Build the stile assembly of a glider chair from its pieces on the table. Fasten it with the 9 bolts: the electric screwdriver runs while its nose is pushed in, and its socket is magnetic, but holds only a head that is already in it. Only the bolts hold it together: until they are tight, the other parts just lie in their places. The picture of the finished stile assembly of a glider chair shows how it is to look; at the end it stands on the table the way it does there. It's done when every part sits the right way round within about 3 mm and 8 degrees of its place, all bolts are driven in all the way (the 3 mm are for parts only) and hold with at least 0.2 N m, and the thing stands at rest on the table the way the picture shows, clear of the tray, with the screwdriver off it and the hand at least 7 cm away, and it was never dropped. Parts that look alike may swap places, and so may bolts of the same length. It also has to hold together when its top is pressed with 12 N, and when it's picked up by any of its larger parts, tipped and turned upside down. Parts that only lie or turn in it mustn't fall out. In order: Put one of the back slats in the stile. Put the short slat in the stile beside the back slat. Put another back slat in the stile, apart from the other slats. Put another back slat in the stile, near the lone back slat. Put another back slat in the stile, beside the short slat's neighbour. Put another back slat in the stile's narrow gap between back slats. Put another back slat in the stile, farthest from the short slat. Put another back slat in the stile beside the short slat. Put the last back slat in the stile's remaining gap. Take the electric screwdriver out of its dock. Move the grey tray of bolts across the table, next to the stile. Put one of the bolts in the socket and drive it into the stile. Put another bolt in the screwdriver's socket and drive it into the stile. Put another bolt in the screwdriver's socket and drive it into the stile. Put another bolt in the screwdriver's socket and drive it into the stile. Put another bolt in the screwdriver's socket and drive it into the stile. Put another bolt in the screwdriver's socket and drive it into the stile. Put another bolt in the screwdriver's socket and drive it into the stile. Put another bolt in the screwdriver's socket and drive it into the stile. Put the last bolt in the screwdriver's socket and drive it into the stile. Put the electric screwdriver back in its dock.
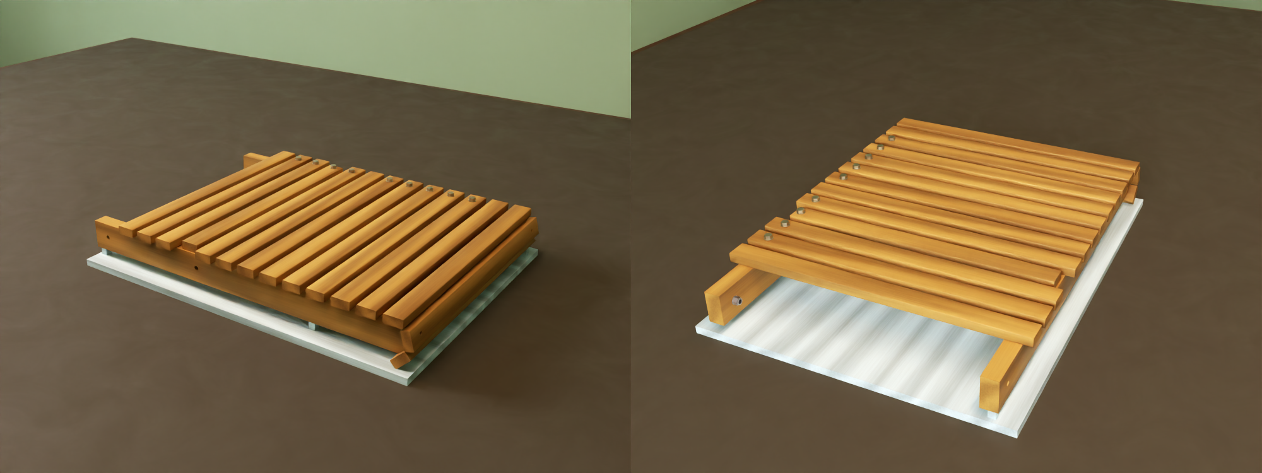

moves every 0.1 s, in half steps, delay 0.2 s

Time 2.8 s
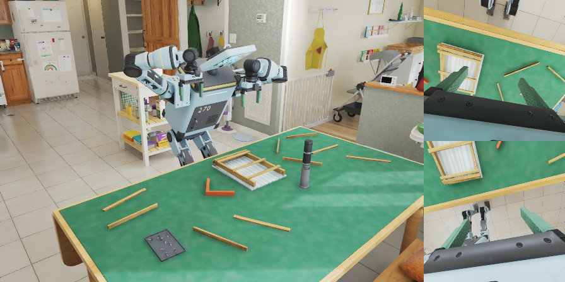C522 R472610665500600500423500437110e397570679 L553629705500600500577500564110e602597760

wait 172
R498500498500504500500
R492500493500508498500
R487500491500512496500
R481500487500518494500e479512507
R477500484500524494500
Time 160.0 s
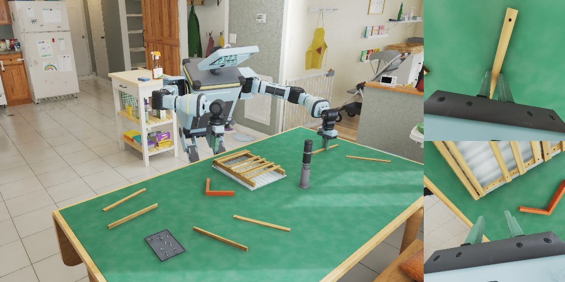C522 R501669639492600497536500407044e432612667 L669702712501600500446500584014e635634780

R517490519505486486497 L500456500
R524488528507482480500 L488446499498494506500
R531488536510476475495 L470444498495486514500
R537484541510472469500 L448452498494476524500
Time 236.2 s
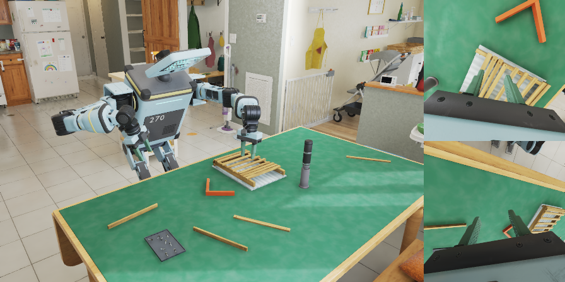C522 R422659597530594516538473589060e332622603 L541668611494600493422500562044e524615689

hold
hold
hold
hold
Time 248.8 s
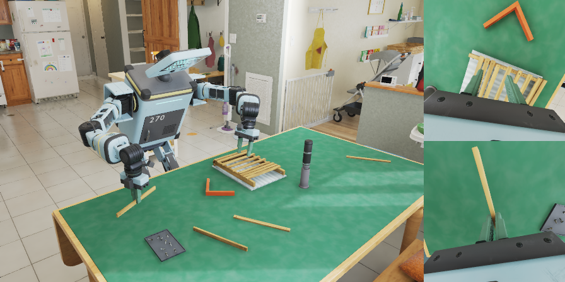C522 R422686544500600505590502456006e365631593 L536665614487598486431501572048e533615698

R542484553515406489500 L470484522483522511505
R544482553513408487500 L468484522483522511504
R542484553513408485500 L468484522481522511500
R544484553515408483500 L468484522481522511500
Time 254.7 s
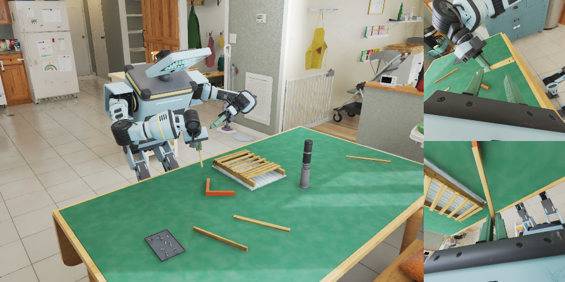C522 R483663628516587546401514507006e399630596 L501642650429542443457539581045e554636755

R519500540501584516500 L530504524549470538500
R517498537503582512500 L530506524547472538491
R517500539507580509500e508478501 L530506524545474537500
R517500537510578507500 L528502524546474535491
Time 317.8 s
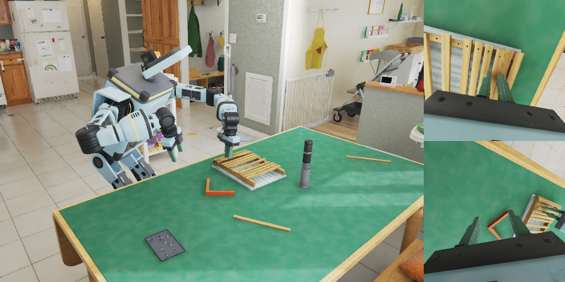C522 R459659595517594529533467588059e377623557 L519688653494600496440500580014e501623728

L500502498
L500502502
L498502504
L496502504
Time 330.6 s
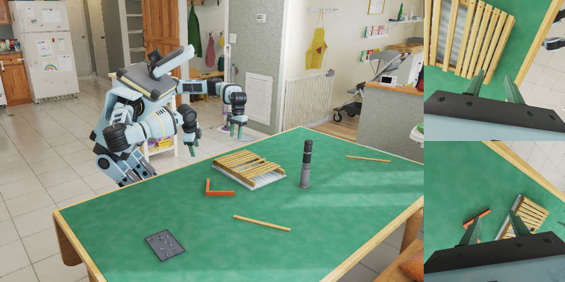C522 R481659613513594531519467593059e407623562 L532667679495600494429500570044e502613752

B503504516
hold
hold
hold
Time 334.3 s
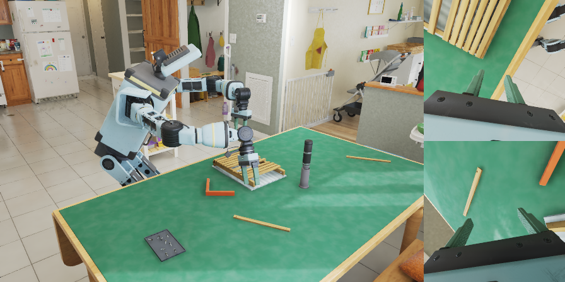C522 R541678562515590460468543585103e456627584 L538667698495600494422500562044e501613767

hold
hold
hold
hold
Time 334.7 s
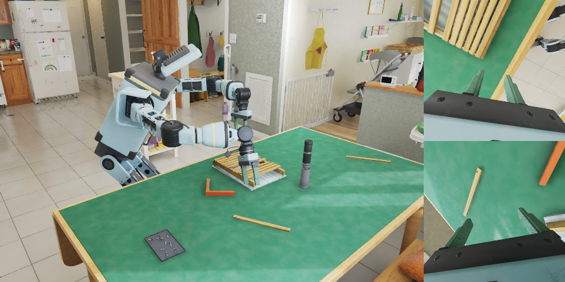C522 R541678562515590460468543585100e456627584 L538667698495600494422500562044e501613767

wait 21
R500500498500500500495
R501502492502504494500
R499506482505510488483
R495512464510520479500
R494516445514528467482
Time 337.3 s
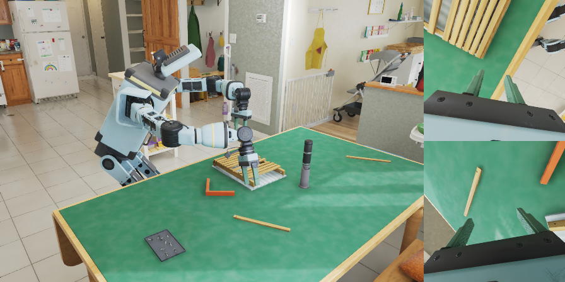C522 R541678561516590461471543586088e456627583 L538667698495600494422500562044e501613767

R493522431521536459500
R496526421527542454479
R494526417532544452500
R492524419531540454487
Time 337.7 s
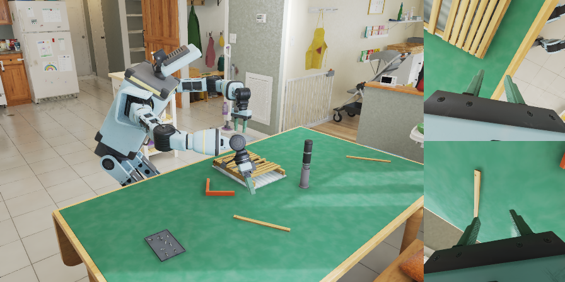C522 R540683547533589468507531595050e446631578 L538667698495600494422500562044e501613767

R493528429527534462500
R496534448522526474500
R498536470515516483500
R499534484507508490500
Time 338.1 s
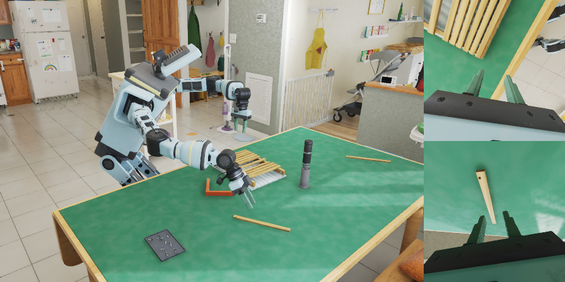C522 R539688533549584475535508593037e441634576 L538667698495600494422500562044e501613767

R500526494
R500518500500500500503
R502508500
R500504500500500500496
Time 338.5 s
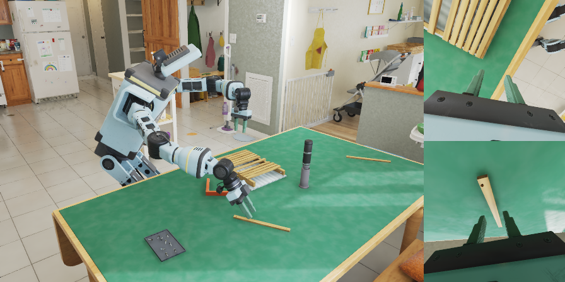C522 R539695530552582476540501592040e442638577 L538667698495600494421500562044e501613767

hold
hold
hold
hold
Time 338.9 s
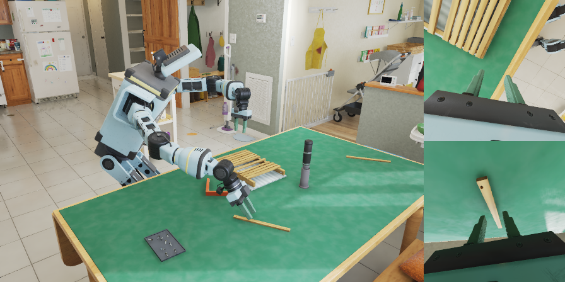C522 R539695530552582476540501592036e442638577 L538667698495600494422500562044e501613767

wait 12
R500504500
R500510500
R500518500
R500522498
R500520498
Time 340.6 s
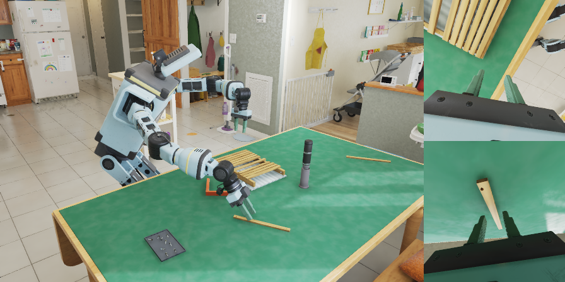C522 R539697530552582476540501592036e442639577 L538667698495600494422500562044e501613767

R500514500
hold
R500502500
R500500500500500500464
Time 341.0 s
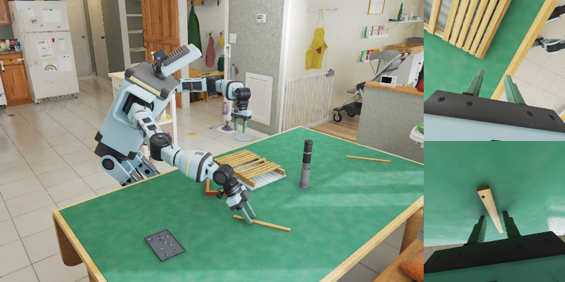C522 R539700530552582476540501592036e443640578 L538667698495600494422500562044e501613767

hold
R500500500
hold
hold
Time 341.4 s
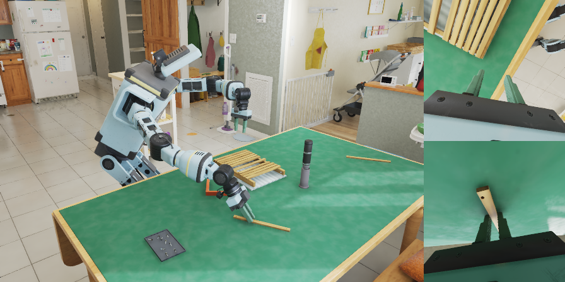C522 R539700530552582476540501592015e444640578 L538667698495600494421500562044e501613767

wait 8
L500500500500498500503
R500494500 L498500498498492502500
R498484500 L496500496496480506495
R498468500 L491498491491462513500
R500454502502502500500 L487496487487444519493
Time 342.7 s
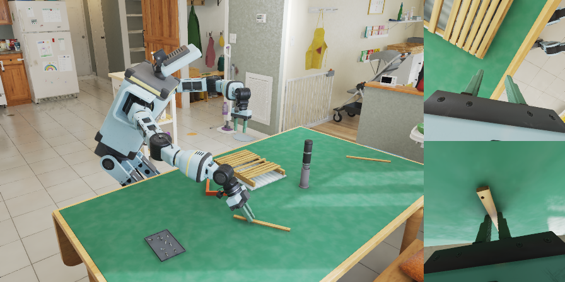C522 R538699530552582476540501592014e443640578 L538667697494599492417499556045e501614767

R499446512508510497500 L485494483486430525500
R496444526514520495500 L484496479486422533497
R491446543527534492500 L484494477487420537500
R488452561537548487500 L484492479491420541496
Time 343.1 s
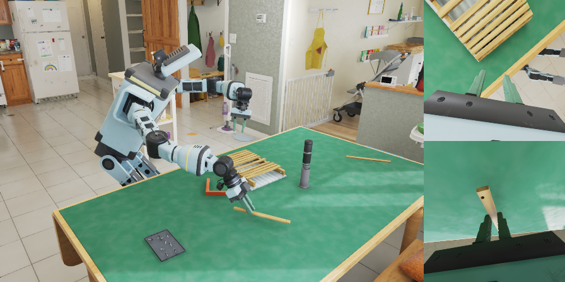C522 R538688532552582477547495588014e439635575 L535666693484596476402486511035e501617771

R486458575545558485500 L484492479493422546500e499512518
R486462583549564486500e469492490 L483494481495426548497
R488462585553566488500 L483492481498428552500
R488466587555568488500 L481494481500430558497
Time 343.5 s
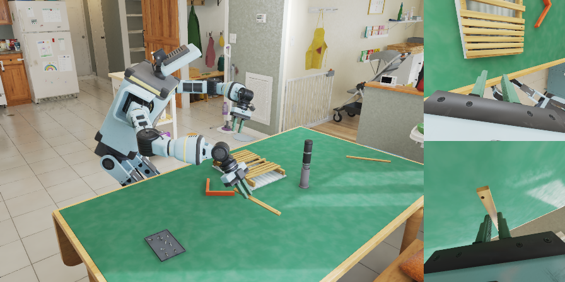C522 R536679545552583481572469562014e432632572 L532665689474588460416459464028e501619774

R489462589555566490500 L483490481502434560500
R487464591557564492500 L485490481503436562497
R487464593560562496500 L484490479505438567500
R487464593562558501500 L483488481507442571497
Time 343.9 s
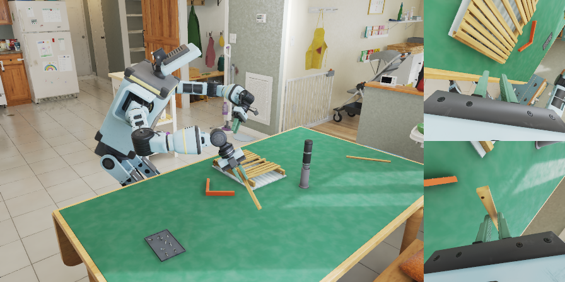C522 R533671564551585488586449505014e428631570 L528663685463574443468433433022e501624777

R487464595562556505500 L483488481509448573500
R485462597564556507500 L485490481511452575497
R483462599563552511500e506494500 L485490481512456579500
R483462599563546515500 L485488483514458581497
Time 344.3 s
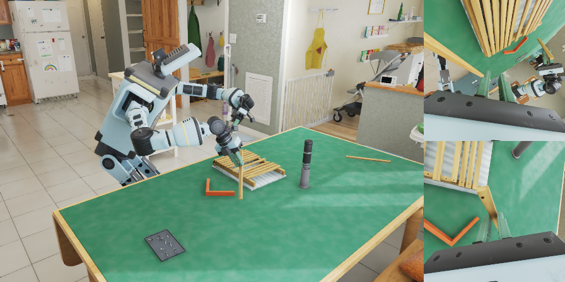C522 R529662586549587507572464441014e428631570 L524660680455553428541441430016e500630779

R483460597561532518500 L485488485514464581500
R483458599561518518500 L487488485514470583497
R483456599559500518500 L487488483516474585500
R481454599559484516500 L485488483518478588500
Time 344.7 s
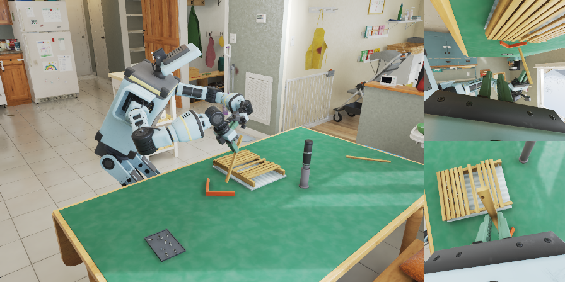C522 R525655605544585529556499417014e429630570 L521658677450534420579480442010e499634780

R479450599559476514500 L483488483516484585500
R479450599557474514500 L484490479514490579500
R479454589553476514500 L478492470513494563500
R481462575547478513500 L475496464509496545503e499510484
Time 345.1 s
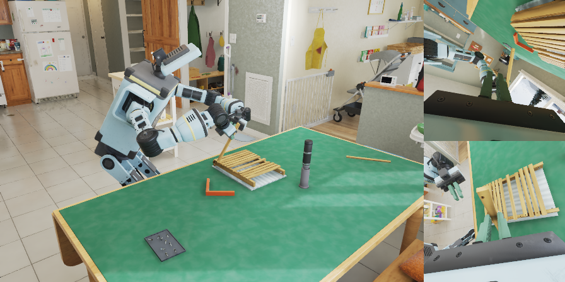C522 R521645626529569566562540432014e434633572 L518656673448511415581540456010e498640779

R486470557535482511500 L467496453504498526500
R493480538524488506500 L466498445501500510500
R497490520512494503500 L466500445500500502495
R499498508 L471500452
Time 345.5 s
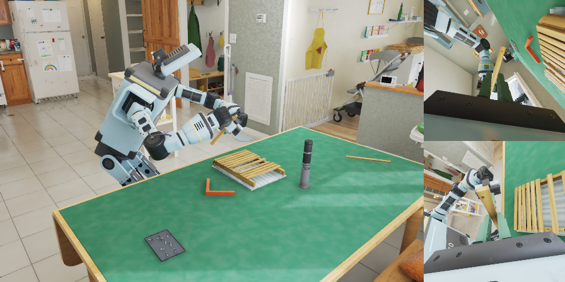C522 R517637641512547587566562457014e440639576 L512654664449500414566564461013e497643776

R500498502502500500500 L479500464
L488500477
L495500490
hold
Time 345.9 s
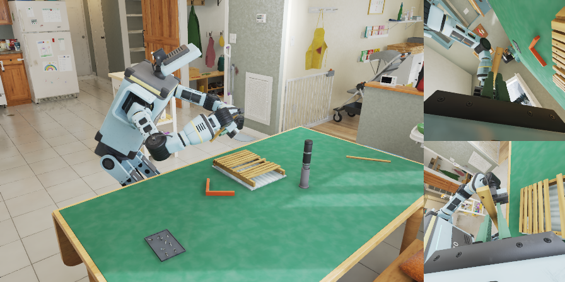C522 R517636642510544589566565461014e441640577 L507655655449500414566564461006e497644769

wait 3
B500500499
B500500493
B500500483
B500500472
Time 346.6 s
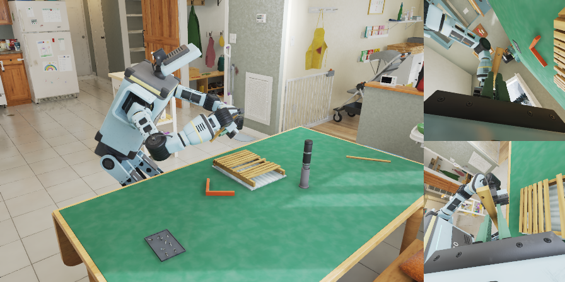C522 R517636642510544589566565461014e441640577 L506654654449500414566564461006e497644768

B500500461
R500500500 B500500451
B500500442
B500500434
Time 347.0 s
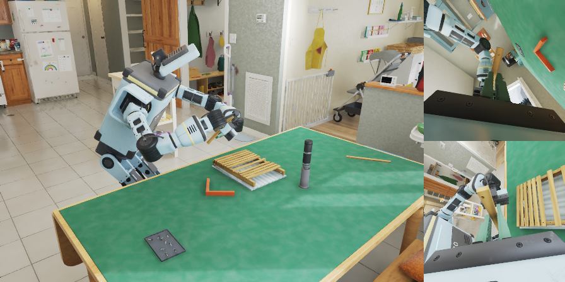C522 R509636631519544588562565455014e425640573 L500654644441500419562564454006e503644756

B500500429
B500500425
B500500422
B500500422
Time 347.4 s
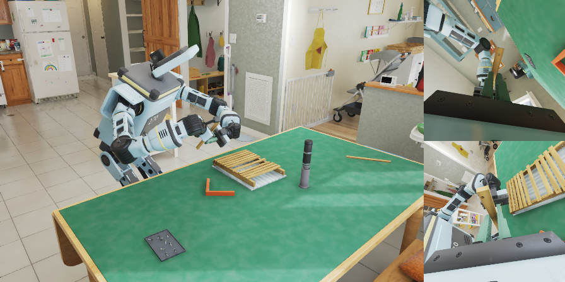C522 R490636609536544582551565443014e394640569 L484654624426500433551564443006e509644732

B500500422
B500500425
B500500429
B500500435
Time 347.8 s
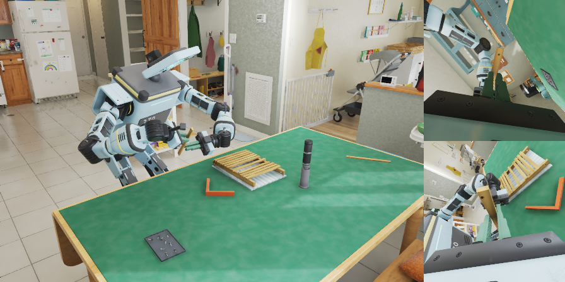C522 R463636589554544572536565433014e361640573 L460654605412500452537564433006e510644704

B500500442
B500500451
B500500460
B500500471
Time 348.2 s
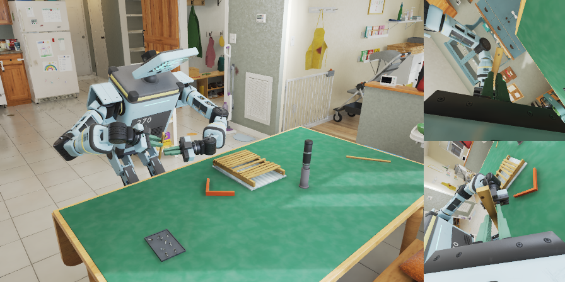C522 R441636579566544561525565428014e341640579 L441654595405500468525564427006e507644688

B500500482
hold
hold
hold
